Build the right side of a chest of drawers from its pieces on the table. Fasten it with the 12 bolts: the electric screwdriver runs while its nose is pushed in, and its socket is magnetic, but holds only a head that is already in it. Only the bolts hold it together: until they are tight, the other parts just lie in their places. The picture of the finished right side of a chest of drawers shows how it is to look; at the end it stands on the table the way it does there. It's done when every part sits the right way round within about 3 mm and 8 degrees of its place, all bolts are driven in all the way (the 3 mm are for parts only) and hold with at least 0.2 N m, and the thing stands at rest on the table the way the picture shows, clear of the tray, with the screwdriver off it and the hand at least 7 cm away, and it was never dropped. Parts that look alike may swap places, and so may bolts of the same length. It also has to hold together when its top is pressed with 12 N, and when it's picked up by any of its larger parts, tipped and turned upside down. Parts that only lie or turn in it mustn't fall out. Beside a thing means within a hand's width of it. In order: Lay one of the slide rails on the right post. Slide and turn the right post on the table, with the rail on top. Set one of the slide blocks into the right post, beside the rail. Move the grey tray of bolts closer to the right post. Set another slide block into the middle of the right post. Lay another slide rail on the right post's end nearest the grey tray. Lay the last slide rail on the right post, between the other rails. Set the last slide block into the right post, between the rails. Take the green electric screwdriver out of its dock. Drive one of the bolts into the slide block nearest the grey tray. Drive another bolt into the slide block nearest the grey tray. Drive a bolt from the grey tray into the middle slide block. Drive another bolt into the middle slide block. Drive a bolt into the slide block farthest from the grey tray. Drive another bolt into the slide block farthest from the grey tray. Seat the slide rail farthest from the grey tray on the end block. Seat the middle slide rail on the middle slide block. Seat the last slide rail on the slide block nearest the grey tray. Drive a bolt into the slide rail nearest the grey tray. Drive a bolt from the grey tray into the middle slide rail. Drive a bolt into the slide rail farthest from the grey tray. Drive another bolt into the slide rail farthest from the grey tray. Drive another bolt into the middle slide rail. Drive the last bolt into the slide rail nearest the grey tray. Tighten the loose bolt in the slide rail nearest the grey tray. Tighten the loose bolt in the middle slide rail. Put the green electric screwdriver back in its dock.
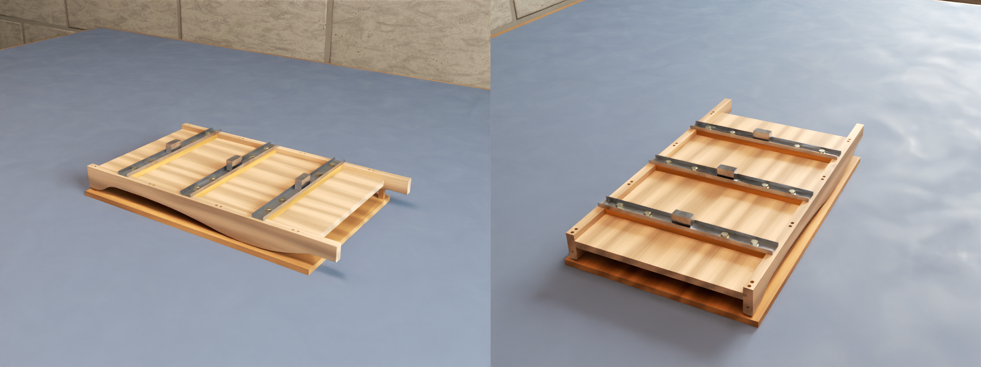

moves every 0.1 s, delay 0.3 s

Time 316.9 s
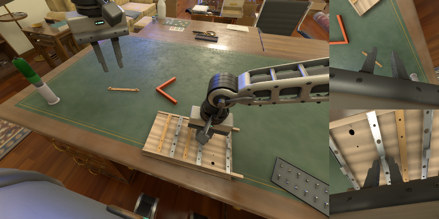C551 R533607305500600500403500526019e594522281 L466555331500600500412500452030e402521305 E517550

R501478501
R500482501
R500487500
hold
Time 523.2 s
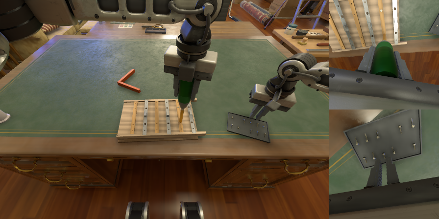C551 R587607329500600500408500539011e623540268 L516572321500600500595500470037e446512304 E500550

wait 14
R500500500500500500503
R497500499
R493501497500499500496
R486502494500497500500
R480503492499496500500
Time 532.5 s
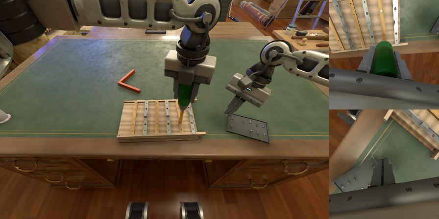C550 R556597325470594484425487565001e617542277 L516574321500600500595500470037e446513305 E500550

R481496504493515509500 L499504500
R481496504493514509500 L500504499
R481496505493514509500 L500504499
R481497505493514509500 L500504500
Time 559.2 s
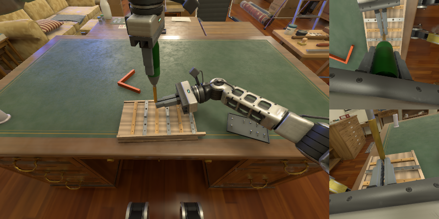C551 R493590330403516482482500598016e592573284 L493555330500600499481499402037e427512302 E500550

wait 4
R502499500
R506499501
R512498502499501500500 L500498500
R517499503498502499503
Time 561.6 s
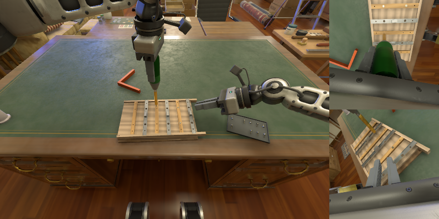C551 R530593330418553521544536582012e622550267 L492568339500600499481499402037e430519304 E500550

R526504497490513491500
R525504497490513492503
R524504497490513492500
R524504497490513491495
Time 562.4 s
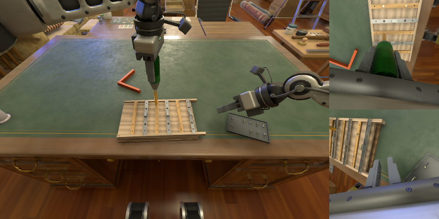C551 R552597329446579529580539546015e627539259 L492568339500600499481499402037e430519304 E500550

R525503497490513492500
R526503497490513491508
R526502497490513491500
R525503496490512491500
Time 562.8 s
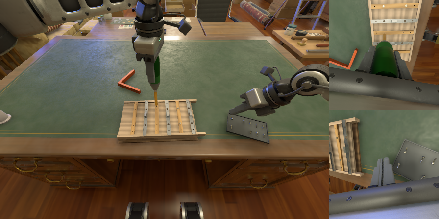C551 R565599327464590525593532520001e628537257 L492568339501600499481499402037e430519304 E500550

R525503496490513491500
R526503495491513492500
R525503495491513492500
R524503495490513491500
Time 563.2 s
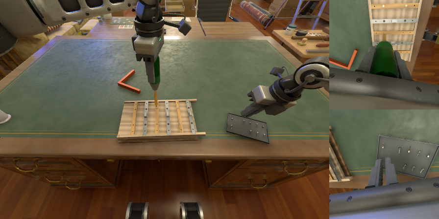C551 R575600326479596518598522501008e628536258 L492568339500600499481499402037e430519304 E500550

R521506496491511492500
R518510496493509494500
R514513496495507495500
R508516497496504497500
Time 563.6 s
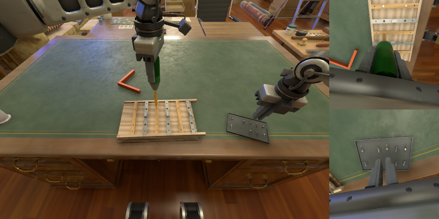C551 R585601324493600507597508479008e627536260 L492568339500600499481499402037e430519304 E500550

R503515498498502498500
R500513498
R500508499
L500499500
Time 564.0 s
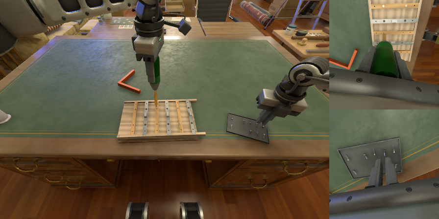C551 R590607323500600500595500470008e626537262 L492568339500600499481499402037e430519304 E500550

hold
hold
hold
hold
hold
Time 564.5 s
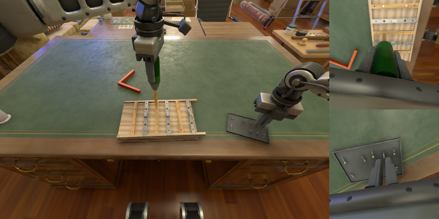C551 R590610323500600500595500470008e626538263 L492568339500600499481499402037e430519304 E500550

hold
hold
hold
hold
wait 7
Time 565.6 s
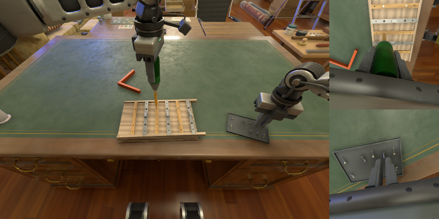C551 R590610323500600500595500470008e626538262 L492568339500600499481499402037e430519304 E500550

hold
hold
hold
hold
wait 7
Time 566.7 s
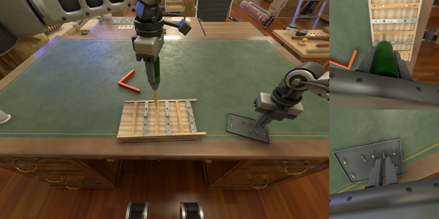C551 R590610323500600500595500470008e626538262 L492568339500600499481499402037e430519304 E500550

R500502500500502500500 L500500500
R501504501500505500500 L500502500
R501507501500507501500e499498502 L501504500
R502509501500508501500 L501506500
R502508501500506500500 L501505500
R501507500500503500500 L500503500
R499504500
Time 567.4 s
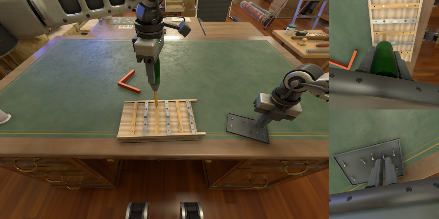C551 R591612323500600500593500464008e626539263 L492570339501600499481499402037e430520304 E500550

R499502500 L500499500
R500501500 L500500500
L500500499
R500500500500500500492 L500499498
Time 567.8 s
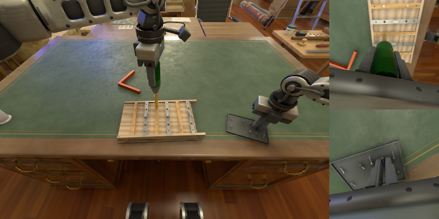C551 R591616323499600500591501458008e626539263 L493572340500600499481499402037e430521304 E500550

L501499498
L501499499
L501498501
hold
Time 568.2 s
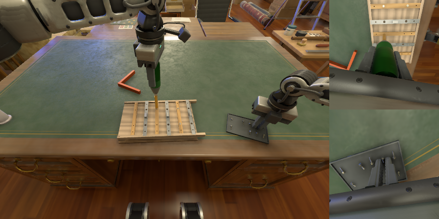C551 R591616324499600500591500458002e626540263 L493573339500600499481499402037e430521304 E500550

L499498500
L499499499
L500500498
R500498499 L502500499
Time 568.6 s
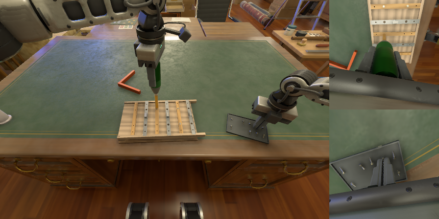C551 R591616324499600500591501458001e626540264 L493573339500600499481499402037e430521304 E500550

R500495499 L502500501
R500490500 L501499502
R500486501 L498499501
R500486501 L497499499
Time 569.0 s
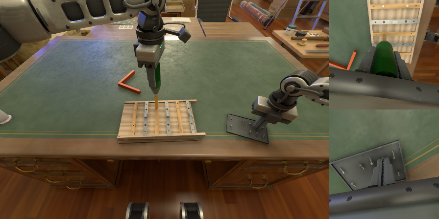C551 R591616323499600500591500458001e626539263 L493573339500600499481499402037e430521304 E500550

R500489500 L498499498
R500493499 L501499498
L503499499
L502499501
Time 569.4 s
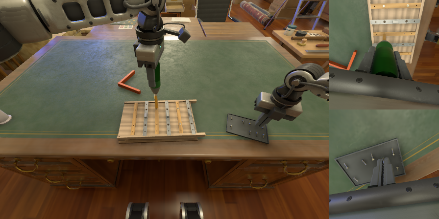C551 R591611324499600500591501458001e626538263 L492573339501600499481499402037e429522304 E500550

L500499501
hold
hold
hold
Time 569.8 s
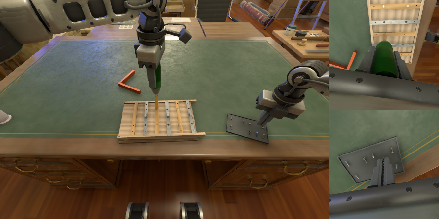C551 R591609323499600500591501458001e626538262 L493573339500600499481499402037e430521304 E500550

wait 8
R500498500 L500499499
R500493501 L500501499
R499489501500499500500 L500502500
R495486501501497501500 L499503500
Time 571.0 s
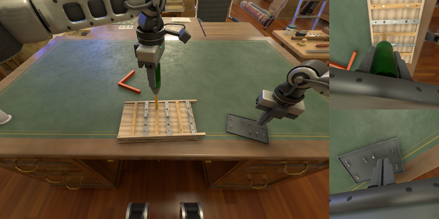C551 R591609323499600500591501458001e626538262 L493573339500600499481499402037e430522304 E500550

R490485501503494502500 L499503500
R485487502505491502500 L499503500
R481491503505488503500 L499504500
R479494504506486505500 L499505500
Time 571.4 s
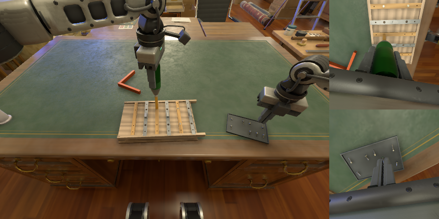C551 R590605324499600500592501460001e626537262 L493574339500600499481499402037e430522304 E500550

R477496505507484505500 L500506500
R477498504507484505500
R476498504507484505500 L500505500
R476498505508484505500
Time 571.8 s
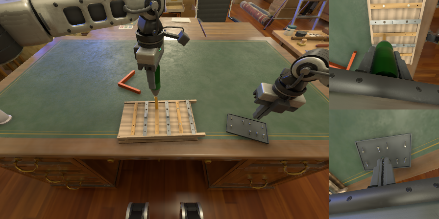C551 R582600325493599508597509477001e627536262 L492575340501600499481499402037e429523304 E500550

R476497505508484505500 L500505500
R475498504507485505500
R474498503507485505500
R476499504507484505500
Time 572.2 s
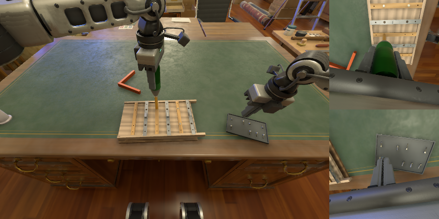C550 R572599327483597516599517503001e626537262 L493575340501600499481499402037e429523304 E500550

R477498504507484505500 L500505500
R476497503507484505500
R475497502507484505500
R475498502507484505500e497501507
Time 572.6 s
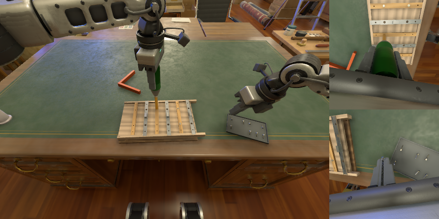C550 R561598328472594521593522528001e625538264 L493576340501600499481499402037e430523304 E500550

R475499502507484505500
R475498502507485505500
R475498502507485505500
R476498502507484506500
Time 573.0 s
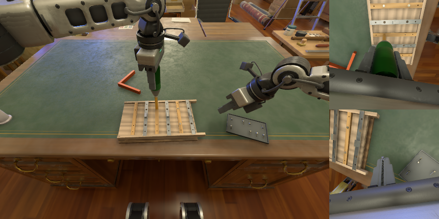C550 R550597329460589522582524552001e624539267 L493575340500600499481499402037e430523304 E500550

R475498502507484505500 L500505500
R475498502507485505500
R475497501507484505500
R476497502508484505500
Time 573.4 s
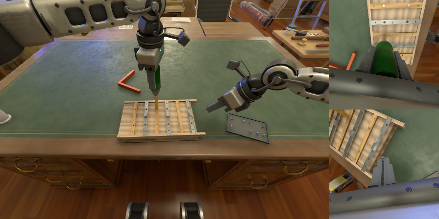C550 R539596329448583520565524572001e622541271 L493575340500600499481499402037e430523304 E500550

R476498502508485505500
R476498501507484505500 L500505500
R476497501507484505500
R475497501507484505500
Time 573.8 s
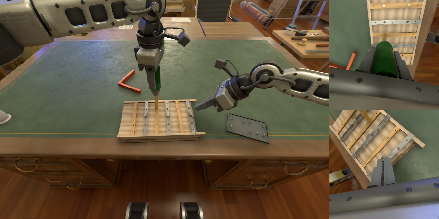C550 R528594330438577515544518588001e618545276 L493575340500600499481499402037e430523304 E500550

R475498501507485505500 L501505500
R476498501507485505500
R478500501507486504500e484506513 L501505499
R481504502505488503500 L500505499
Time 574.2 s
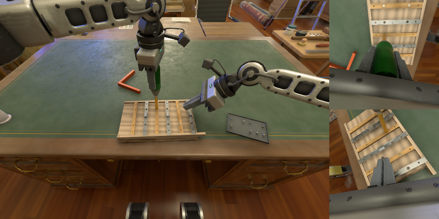C550 R518593330429571507520511597001e613549281 L493576340500600499481499402037e430523304 E500550

R485507502504492503500
R489511501502495502500 L499505500
R491513501
R493513500501499500500
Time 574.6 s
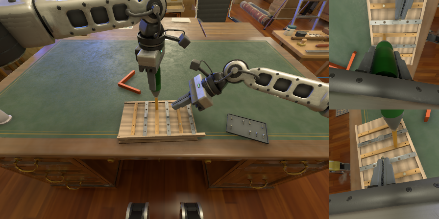C550 R508594330425566498499502600001e606553287 L493576340500600499481499402037e430523304 E500550

R495511499 L499505499
R496508499
R497505500
L500504500
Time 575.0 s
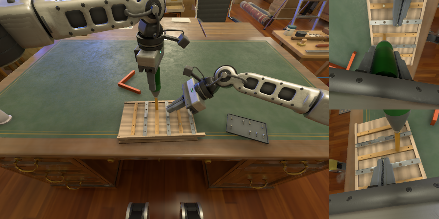C550 R504599330424565496494500600001e602556288 L493577340501600499481499402037e429523304 E500550

hold
hold
hold
L500504500
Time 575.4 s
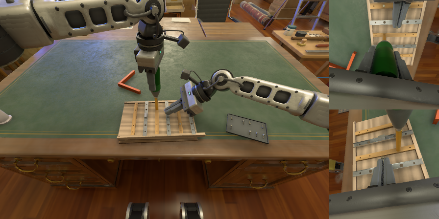C550 R503602330424564496494499600001e601558288 L492577340501600499481500402037e429523304 E500550

hold
hold
hold
hold
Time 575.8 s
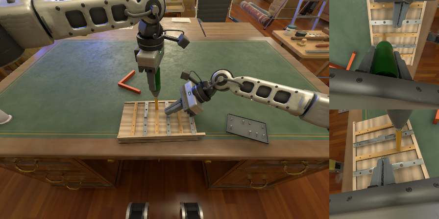C550 R503602330424565496494499600001e601558288 L493577340501600499481499402037e429523304 E500550

hold
hold
hold
hold
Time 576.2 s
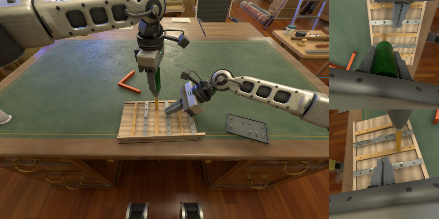C550 R503601330424565496494499600001e601557288 L493577340500600499481499402037e429523304 E500550

hold
hold
R500501500
R501503500 L500502500
